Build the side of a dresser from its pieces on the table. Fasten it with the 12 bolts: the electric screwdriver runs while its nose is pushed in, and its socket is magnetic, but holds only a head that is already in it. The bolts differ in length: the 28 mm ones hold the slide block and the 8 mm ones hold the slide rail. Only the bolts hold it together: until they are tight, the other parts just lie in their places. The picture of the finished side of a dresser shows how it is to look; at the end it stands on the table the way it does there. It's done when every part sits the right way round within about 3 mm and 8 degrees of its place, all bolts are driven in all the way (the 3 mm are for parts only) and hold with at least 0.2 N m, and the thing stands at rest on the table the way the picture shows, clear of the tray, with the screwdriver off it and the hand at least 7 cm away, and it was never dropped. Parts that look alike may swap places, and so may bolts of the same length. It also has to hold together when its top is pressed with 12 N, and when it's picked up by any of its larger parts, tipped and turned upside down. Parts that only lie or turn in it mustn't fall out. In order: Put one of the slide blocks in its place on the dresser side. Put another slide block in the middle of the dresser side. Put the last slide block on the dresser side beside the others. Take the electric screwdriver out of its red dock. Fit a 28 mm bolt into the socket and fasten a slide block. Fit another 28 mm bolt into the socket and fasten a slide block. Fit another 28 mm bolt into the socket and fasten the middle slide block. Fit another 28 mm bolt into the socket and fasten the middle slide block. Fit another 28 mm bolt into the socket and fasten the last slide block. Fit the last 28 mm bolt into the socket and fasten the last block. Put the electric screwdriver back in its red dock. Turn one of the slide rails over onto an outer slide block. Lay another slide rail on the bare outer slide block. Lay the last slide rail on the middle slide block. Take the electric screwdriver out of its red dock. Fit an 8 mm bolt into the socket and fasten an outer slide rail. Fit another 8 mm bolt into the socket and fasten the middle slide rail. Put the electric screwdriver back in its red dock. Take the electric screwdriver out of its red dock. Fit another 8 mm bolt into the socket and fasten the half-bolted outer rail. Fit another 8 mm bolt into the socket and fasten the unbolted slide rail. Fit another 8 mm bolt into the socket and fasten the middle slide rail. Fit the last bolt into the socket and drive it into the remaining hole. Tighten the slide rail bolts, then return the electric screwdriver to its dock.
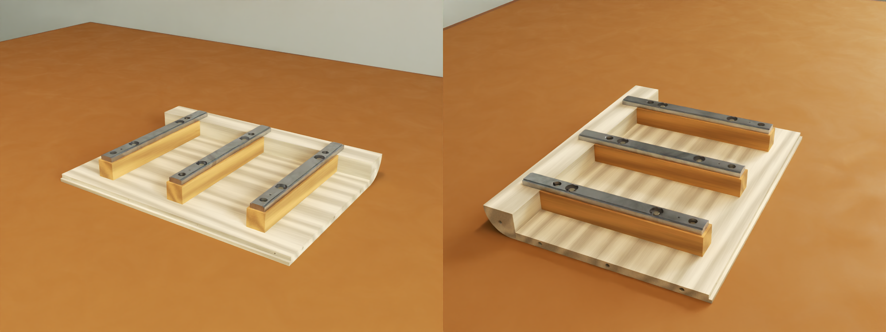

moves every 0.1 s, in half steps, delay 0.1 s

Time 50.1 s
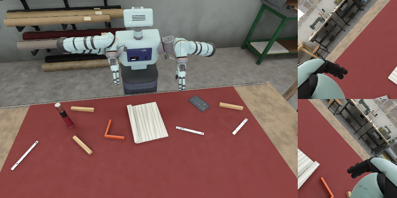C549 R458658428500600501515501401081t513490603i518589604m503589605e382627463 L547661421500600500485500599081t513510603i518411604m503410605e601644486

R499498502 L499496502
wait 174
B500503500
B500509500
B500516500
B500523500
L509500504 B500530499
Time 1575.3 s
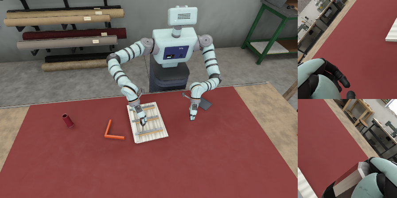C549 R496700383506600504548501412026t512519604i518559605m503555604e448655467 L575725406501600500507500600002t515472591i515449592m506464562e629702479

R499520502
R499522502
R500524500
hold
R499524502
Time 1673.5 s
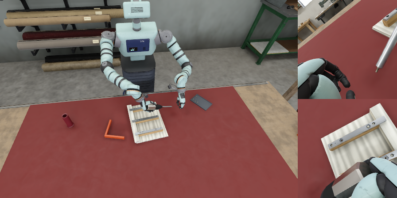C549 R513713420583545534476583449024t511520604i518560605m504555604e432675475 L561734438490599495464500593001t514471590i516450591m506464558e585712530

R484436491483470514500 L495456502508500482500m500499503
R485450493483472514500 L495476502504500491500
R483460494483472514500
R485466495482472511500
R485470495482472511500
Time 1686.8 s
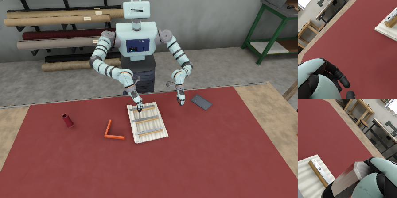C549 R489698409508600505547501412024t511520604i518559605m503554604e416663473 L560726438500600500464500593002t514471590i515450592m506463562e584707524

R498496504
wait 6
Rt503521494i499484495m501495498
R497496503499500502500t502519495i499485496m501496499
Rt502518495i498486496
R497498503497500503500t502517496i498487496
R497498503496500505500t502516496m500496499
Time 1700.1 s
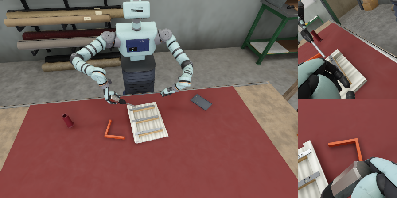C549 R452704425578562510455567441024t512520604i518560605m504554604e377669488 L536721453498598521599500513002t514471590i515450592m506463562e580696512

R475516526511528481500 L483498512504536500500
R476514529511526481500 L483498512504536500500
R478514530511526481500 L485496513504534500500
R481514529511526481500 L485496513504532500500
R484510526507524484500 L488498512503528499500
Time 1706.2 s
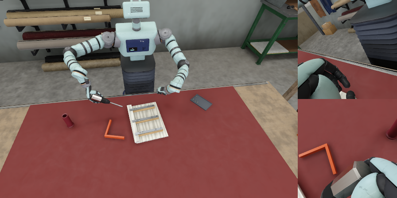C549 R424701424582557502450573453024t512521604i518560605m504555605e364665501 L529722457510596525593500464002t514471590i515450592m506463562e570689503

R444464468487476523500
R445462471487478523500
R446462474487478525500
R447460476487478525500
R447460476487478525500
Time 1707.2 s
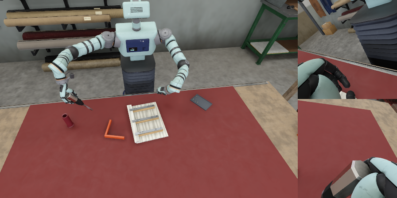C549 R391684408545588514454536419024t512521604i518560605m504555605e371658494 L529722457510596525593500464002t514471590i515450592m506463562e570689503

R446456489482482525500
R443462490480482524500t502521493i499482494
R443470490481482522500
R444480492482484520500
R451488496483486519500
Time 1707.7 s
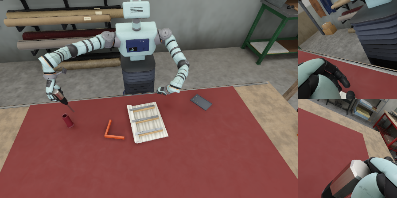C549 R375676404523597505465513407024t512520604i518560605m504554605e370655495 L529722457510596525593500464002t514471590i515450592m506463562e570689503

R465490500487490514500
R480490500491494509500
R493492501
hold
hold
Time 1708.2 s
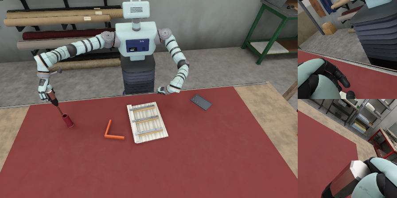C549 R365675402512599497472500404024t512520604i518560605m504554604e368656497 L529722457510596525593500464002t514471590i515450592m506463562e570689503

hold
Rt503521493
hold
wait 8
Rt504521493
hold
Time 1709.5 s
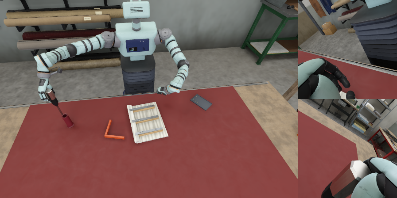C549 R365675402512599497472500404024t512520604i518559605m504554604e368656497 L529722457510596525593500464002t514471590i515450592m506463562e570689503

hold
hold
hold
Rt502521493
hold
hold
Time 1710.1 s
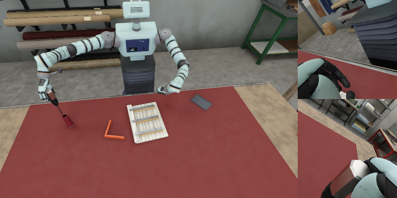C549 R365675402512599497472500404024t513520604i518559605m504554604e368656497 L529722457510596525593500464002t514471590i515450592m506463562e570689503

hold
R502494505
R504498506499500497500
R504508506500500496500
R506524507500500496500
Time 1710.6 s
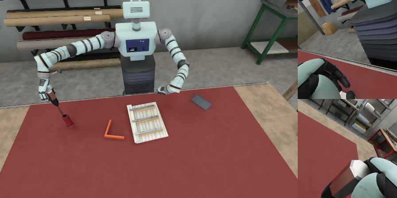C549 R366675403513599496472500404024t513520604i518559605m504554604e367656497 L529722457510596525593500464002t514471590i515450592m506463562e570689503

R507540508500500496500
R506552505
R505558502
R505558504
R505550504
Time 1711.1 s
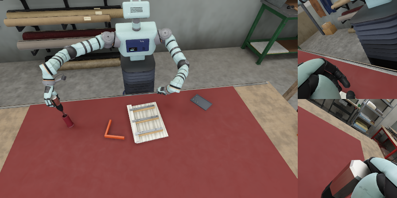C549 R367690403515599497472501404024t513520604i518559605m504554604e365662500 L529722457510596525593500464002t514471590i515450592m506463562e570689503

R503536503
R499524502
R499512502
R501502503
hold
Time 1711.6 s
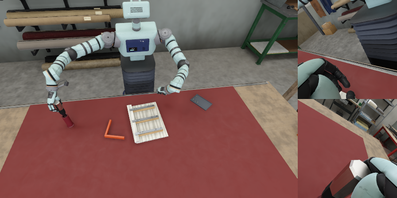C549 R367699402515599497472501404024t513520604i518559605m504554604e364666501 L529722457510596525593500464002t514471590i515450592m506463562e570689503

hold
hold
hold
Rt502521494
hold
R502496505
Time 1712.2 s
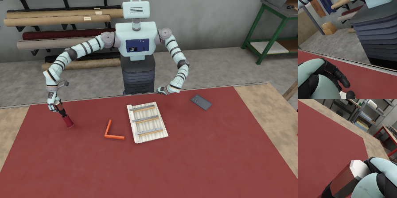C549 R367700403515599497472501404024t513520604i518559605m504554604e364666501 L529722457510596525593500464002t514471590i515450592m506463562e570689503

R500498504t502522493
R500500504
R500502504
R500502504
R500502504t503522493
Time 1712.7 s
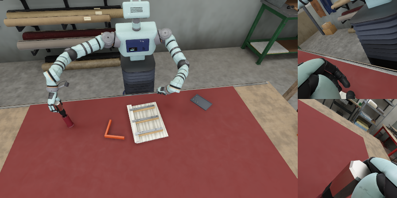C549 R366701403515599497472501404024t511520604i518559605m504554604e364667501 L529722457510596525593500464002t514471590i515450592m506463562e570689503

R502504505
R503504503t504522493
R501502503
R500500504
R500498504
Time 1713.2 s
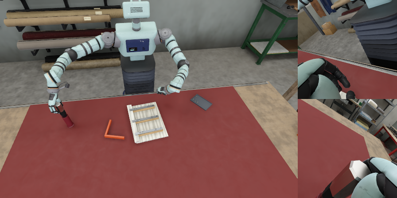C549 R366704403515599497472501404024t512520604i518559605m504554604e363668501 L529722457510596525593500464002t514471590i515450592m506463562e570689503

R500496504
hold
hold
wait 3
R503496503t502512497i499491498m500498499
Rt500501500i500499500m500499500
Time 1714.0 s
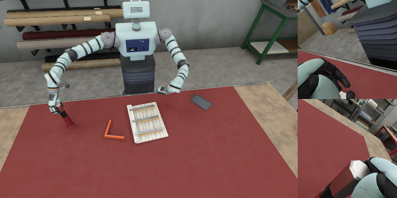C549 R366705403515599497472501404024t512520604i518559605m504554604e363668502 L529722457510596525593500464002t514471590i515450592m506463562e570689503

Rt500499500i500501500m500501500
Rt500499500i500501500m500502500
Rt500499500i500502500m500503500
Rt500498500i500502500m500503500
Rt500494500i500507500m500509501
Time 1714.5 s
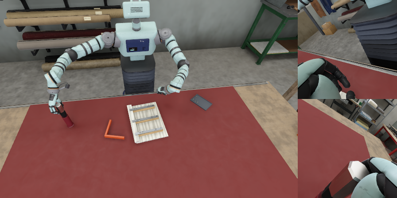C549 R366705403515599497472501404030t512517604i518562605m504556605e363669502 L529722458510596525593500464002t514471590i515450592m506463562e570689503

Rt501495500i500505500
Rt501497500i500502500
Rm500503500
Rt500496500i499502500m500505500
Rt500491500i499508500m500510500
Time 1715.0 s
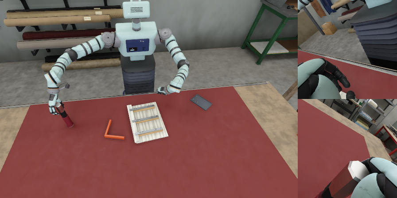C549 R366705403515599497472501404041t513512604i518566606m504565605e363669501 L529722457510596525593500464002t514471590i515450592m506463562e570689503

Rt500492500
Ri500505500
hold
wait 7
R503492503
R501486503
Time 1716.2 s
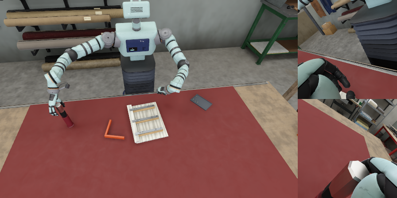C549 R366705403515599497472501404058t513504604i518574606m504574605e363669501 L529722457510596525593500464002t514471590i515450592m506463562e570689503

R502474501
R504460502
R503440503
R500420504
R500410504
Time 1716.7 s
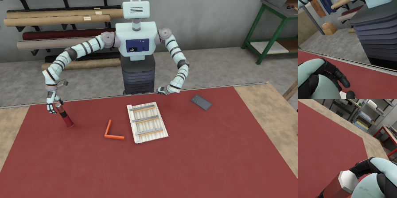C549 R366697403515599497472501404058t513504604i518574606m504574605e364665501 L529722457510596525593500464002t514471590i515450592m506463562e570689503

R500408504
R502420505
R504444506
R505468504
R503484503
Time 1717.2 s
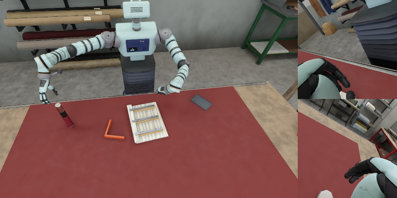C549 R366676403516599497472501404058t513504604i518574606m504575605e367657498 L530722458510596525593500464002t514471590i515450592m506463562e570689503

hold
hold
hold
hold
hold
hold
hold
R503496503
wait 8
R504498502499500502500
R505498502501500507500
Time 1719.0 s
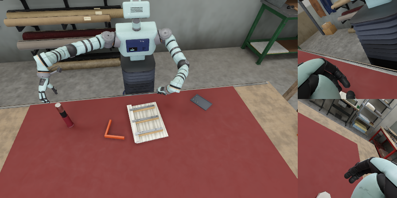C549 R366675403515599497472501404058t513504604i518574606m504575605e367656497 L529722457510596525593500464002t514471590i515450592m506463562e570689503

R509500500503500512500
R510504498505500518500
R512504499503500517500
R509502500502500514500
R505500502
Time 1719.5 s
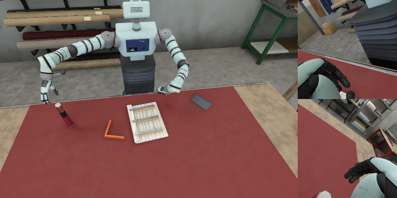C549 R367676402504600500472501404058t513504604i518574606m504575605e369656495 L530722457510596525593500464002t514471590i515450592m506463562e570689503

hold
hold
hold
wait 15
R503498503
R503508503498496499500
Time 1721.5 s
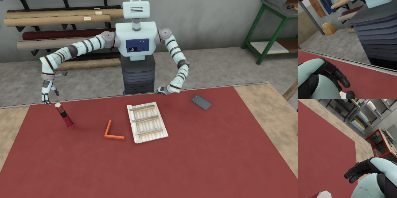C549 R368677402501600500472500404058t513504604i518574606m504575605e369657495 L529722457510596525593500464002t514471590i515450592m506463562e570689503

R502522505497492497500
R501540507499490493500
R500556509499490493500e485522513
R501562507498492495500
R501560503
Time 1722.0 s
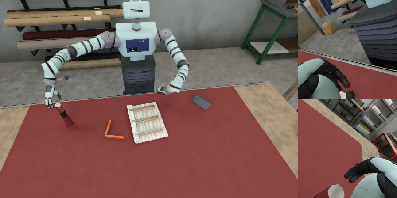C549 R368688403505600499479500402058t513504604i518574606m504575605e366660498 L529722458510596525593500464002t514471590i515450592m506463562e570689503

R500556504
R499552506
R502538505
R503524503
R501510503
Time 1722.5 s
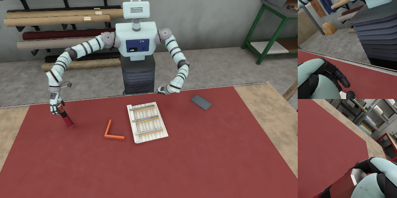C549 R368702403506600499480500402058t513504604i518574606m504575605e364666501 L529722457510596525593500464002t514471590i515450592m506463562e570689503

hold
hold
R503496503
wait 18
R502498501501500498500
R502500501
R502502501
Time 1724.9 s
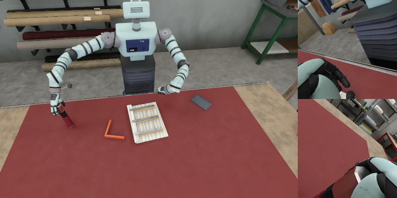C549 R368704403506600499480500402058t513504604i518574606m504575605e364667500 L529722458510596525593500464002t514471590i515450592m506463562e570689503

R501504503
R501504503501502498500
R501502503
R501500503
R501500503
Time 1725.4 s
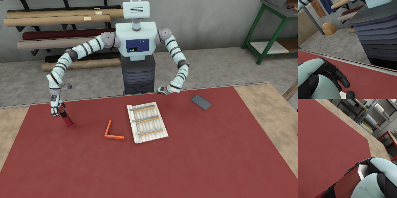C549 R368706402508600500479501402058t513504604i518574606m504575605e365668500 L529722458510596525593500464002t514471590i515450592m506463562e570689503

R501502503
hold
hold
Rt500505500i500498500m500497500
Rt500506500i500492500m500495500
R503500503t500506500i500491500
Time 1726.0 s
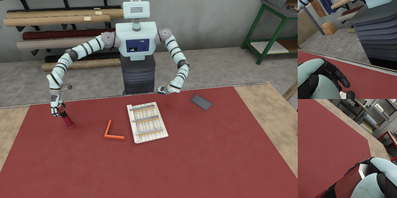C549 R368706402507600499479501402052t513507604i518572606m504572605e365669500 L530722458510596525593500464002t514471590i515450592m506463562e570689503

Rt500505500i500496500m500495500
R501500503t500505500i500497500m500495500
Rt500501500m500499500
Rt500507499i500493499m500498499
Rt501515498i500488498m500495499
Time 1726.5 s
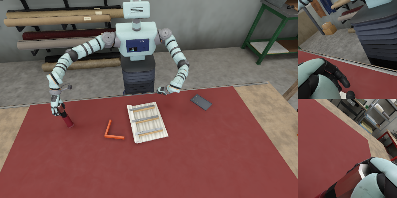C549 R368706402507600500479501402041t513512604i518565606m504567605e365669500 L530722458510596525593500464002t514471590i515450592m506463562e570689503

Rt501515498i500489498m500494499
Rt501519496i500487497m500492499
Rt502519495i499486497
Rt502522493i499483495m500493498
Ri499482495
Rt502522493
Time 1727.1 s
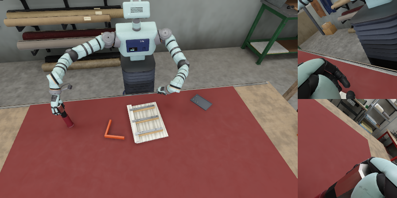C549 R368706402507600500479501402027t513520604i517559605m504560604e365669500 L530722458510596525593500464002t514471590i515450592m506463562e570689503

Rm500494499
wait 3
R501498503
R501494503
R501486503
R501470503
R503452503
R505436504
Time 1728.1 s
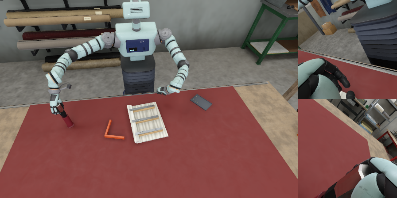C549 R368703402508600500479502402027t513520604i517559605m503559605e365668500 L529722457510596525593500464002t514471590i515450592m506463562e570689503

R505426504
R505420502
R505416502
R503420503
R504428506
